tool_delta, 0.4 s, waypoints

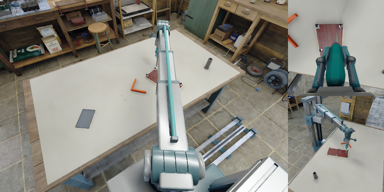R 116 690 956, -5 100 2, 65 2 76, 28. Base. Camera 902, 0 79 61, 100 0 0

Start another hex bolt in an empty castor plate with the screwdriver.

R509538529499501505472
